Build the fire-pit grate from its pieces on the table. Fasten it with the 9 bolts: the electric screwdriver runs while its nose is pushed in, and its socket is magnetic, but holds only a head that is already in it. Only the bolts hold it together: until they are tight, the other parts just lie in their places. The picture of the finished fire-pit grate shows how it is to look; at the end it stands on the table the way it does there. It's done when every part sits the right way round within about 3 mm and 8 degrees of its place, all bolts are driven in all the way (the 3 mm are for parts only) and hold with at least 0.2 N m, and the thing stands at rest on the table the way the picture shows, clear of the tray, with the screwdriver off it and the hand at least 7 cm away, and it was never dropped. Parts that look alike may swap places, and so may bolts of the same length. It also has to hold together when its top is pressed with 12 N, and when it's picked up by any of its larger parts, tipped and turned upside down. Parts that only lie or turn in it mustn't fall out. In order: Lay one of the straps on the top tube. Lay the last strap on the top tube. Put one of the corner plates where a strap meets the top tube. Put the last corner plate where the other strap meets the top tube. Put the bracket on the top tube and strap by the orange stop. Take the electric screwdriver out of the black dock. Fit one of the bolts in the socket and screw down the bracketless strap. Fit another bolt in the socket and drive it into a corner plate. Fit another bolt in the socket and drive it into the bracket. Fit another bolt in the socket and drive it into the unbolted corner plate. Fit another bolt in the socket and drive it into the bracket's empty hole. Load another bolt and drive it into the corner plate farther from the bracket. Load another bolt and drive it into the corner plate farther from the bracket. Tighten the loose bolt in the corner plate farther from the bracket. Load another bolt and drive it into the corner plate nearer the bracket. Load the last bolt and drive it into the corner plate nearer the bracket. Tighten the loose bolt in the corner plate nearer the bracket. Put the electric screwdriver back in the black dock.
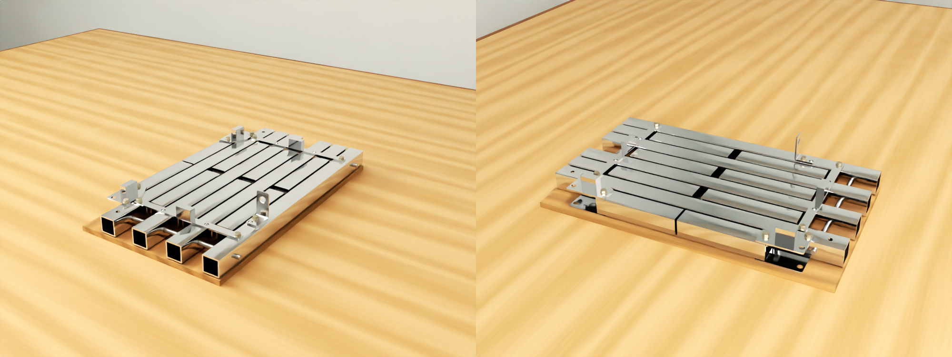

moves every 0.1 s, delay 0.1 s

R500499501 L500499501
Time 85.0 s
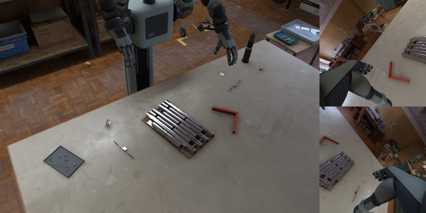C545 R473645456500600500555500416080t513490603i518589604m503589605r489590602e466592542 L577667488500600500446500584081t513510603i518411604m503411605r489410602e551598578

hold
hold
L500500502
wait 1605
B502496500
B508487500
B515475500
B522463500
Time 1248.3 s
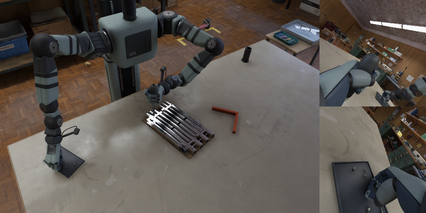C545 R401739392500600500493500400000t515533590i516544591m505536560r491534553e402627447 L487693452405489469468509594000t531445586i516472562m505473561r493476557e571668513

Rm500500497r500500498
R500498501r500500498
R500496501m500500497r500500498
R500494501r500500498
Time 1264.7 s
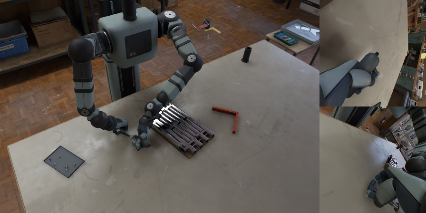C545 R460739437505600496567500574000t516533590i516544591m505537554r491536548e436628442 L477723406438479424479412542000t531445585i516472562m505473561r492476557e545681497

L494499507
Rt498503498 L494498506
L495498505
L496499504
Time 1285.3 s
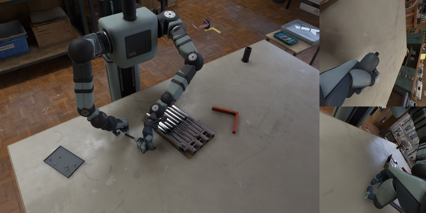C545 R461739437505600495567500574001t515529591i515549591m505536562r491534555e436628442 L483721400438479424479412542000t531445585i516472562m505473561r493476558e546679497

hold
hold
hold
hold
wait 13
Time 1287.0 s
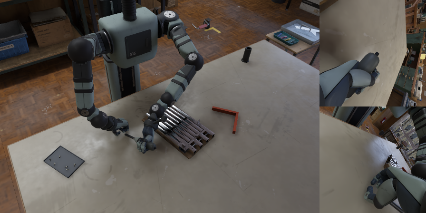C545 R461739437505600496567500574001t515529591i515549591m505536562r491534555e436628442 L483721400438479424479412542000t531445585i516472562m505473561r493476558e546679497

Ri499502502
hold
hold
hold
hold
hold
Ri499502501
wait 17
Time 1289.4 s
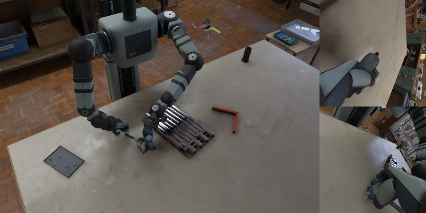C545 R461739437505600496567500574001t515529591i515549592m505536562r491534555e436628442 L483721400438479424479412542000t531445585i516472562m505473561r493476558e546679497

Ri499503501
hold
hold
hold
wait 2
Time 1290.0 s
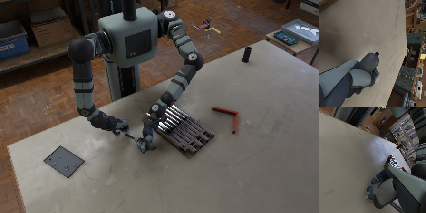C545 R461739437505600496567500574001t515529591i515550592m505536562r491534555e436628442 L483721400438479424479412542000t531445585i516472562m505473561r493476558e546679497

Ri499501501
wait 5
Ri500501501
hold
hold
hold
hold
Ri499500501
hold
hold
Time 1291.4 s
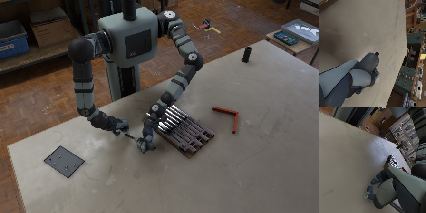C545 R461739437505600496567500574001t515529591i515549592m505536562r491534555e436628442 L483721400438479424479412542000t531445585i516472562m505473561r493476558e546679497

hold
hold
hold
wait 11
Ri500501500
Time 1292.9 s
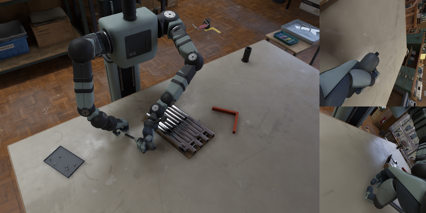C545 R461739437505600496567500574001t515529591i515550591m505536562r491534555e436628442 L483721400438479424479412542000t531445585i516472562m505473561r493476557e546679497

hold
Lr500489484
hold
R500499501
R499490499500504500500 L506491497500500499500t498492495
R498479496500510500500i500500501 L514481492499500498500
R494476490500517500500i500499500 L525472495495501495500r499489485
R490480483500523500500t500498500i500501500 L533468503491502491500
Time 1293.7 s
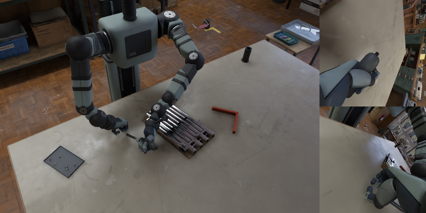C545 R459733434504600495577500564001t515529591i515550592m505536562r491534555e431623445 L488715398437479425476414544000t531445585i516472562m505473561r493476557e549675498

R489485480500527500500 L539465512487502487500
R489488479500529500500i500502500 L541464519485502484500
R489489480500530500500 L542465522483501482500
R489489481500531500500 L543465522481500480500e531482524
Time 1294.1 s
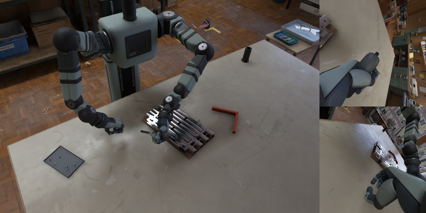C545 R455728425502600494596500528003t515528591i515552592m505536562r491534555e420619447 L505700405431478431460432562000t531445585i516472562m505473561r493476557e563664506

R489490482501531500500e480493508 L544468524481499479500
R490491483501530500500 L546472525481497478500
R489493484500530500500 L548477525481495478500
R489493485500530501500 L549479524482494478500
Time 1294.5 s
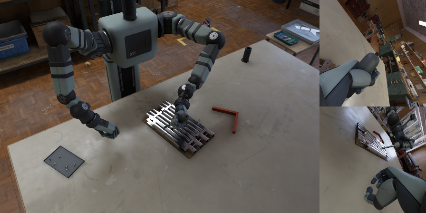C545 R450724417500600495599500484004t515528591i515552592m505536562r491534555e413616451 L524689414427482434441467573000t531445585i516472562m505473561r493476557e574658517

R488493486500530500500 L548485525484493479500
R489492486500530500500 L546491526486493482500
R488493487500530500500 L541496525489493485500
R488493487500530500500 L536498522491494488500
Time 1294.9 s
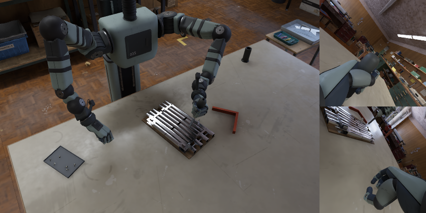C545 R446722412498600497585500448004t515528591i515552592m505536562r491534555e412612455 L542685423430487430430496571000t531445585i516472562m505473561r493476557e581658528

R487494488500530500500 L527504516494496492500
R487495488500530500500 L518512510496497495500
R487496488500530500500 L509515505r498489485
R486496489500530500500 L503514502
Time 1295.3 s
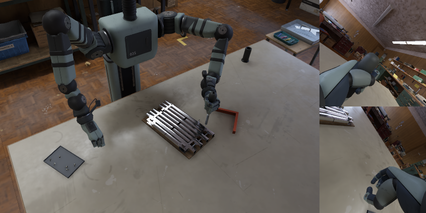C545 R440720406497600498555500417004t515528591i515552592m505536562r491534555e417609457 L552689429433489426426509566000t531445585i516472562m505473561r493476557e583662531

R485496490500530500500 L499508501500500499500
R485496490500530499500
R485496490500530499500
R485497491500530500500 Li501491483
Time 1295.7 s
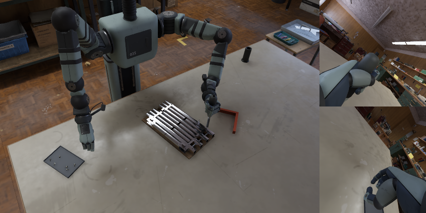C545 R434719402497600500515500401004t515528591i515552592m505536562r491534555e426608457 L552692429433489426426510566000t531445585i516472562m505473561r492476557e583664530

R485498492500531500500 Lt497492496
R485498491499531500500 L500499501r499489486
R483498491499530500500
R482498492500530499500
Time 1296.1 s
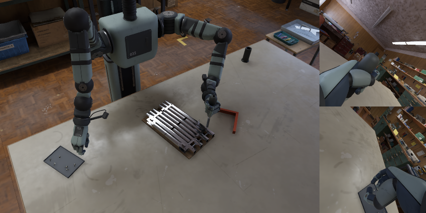C545 R428718398497600501472500404004t515528591i515552592m505536562r491534555e436609456 L552692429433489426426510566000t531445586i516472562m505473561r492476557e583664530

R481499493500531499500 Lr500489485
R481500494499531500500
R480500495499530500500 Li502491483
R480500495499530500500
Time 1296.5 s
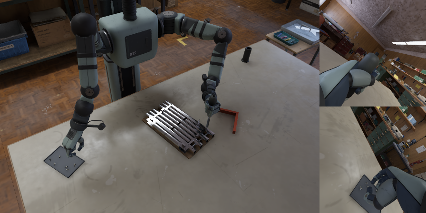C545 R420718394499600501433500426004t515528591i515552592m505536562r491534555e440613453 L552692429433489426426510566000t531445586i516472562m505473561r493476557e583664530

R479501496500530500500
R479502496500530500500
R478504497499530500500
R478506498499530500500 Lt497492494
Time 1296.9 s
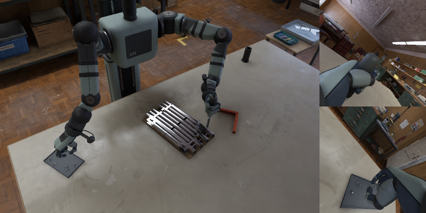C545 R412719392500600501408500461004t515528591i515552592m505536562r491534555e440620448 L552692429433489426426510566000t531445586i516472562m505473561r493476557e583664530

R477508500500529500500
R477509502500528500500 Lr499489486
R478509504499525500500
R480510505499522500500
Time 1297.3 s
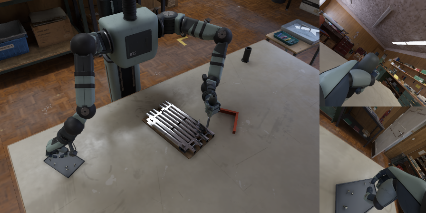C545 R403722392500600501400500502004t515528591i515552592m505536562r491534555e436628442 L552692429433489426426510566000t530445585i516472562m505473561r493476557e583664530

R483512505499519500500
R487514504500516500500
R491514503500511500500 Lt498493496
R494513502500506500500
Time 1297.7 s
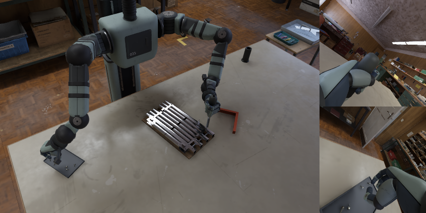C545 R396728393500600500404500528004t515528591i515552592m505536562r491534555e433635438 L552692429433489426426510566000t530445585i516472562m505473561r493476557e583664530

R497509502
hold
Li502491483
Lt497493496
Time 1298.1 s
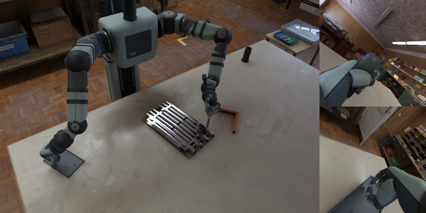C545 R395731393500600500405500531004t515528591i515552592m505536562r491534555e432637437 L552692429433489426426510566000t531445586i516472562m505473561r493476557e583664530

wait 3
Lm501490487
hold
hold
Lt498494495
R500499501
hold
Lm500490487
hold
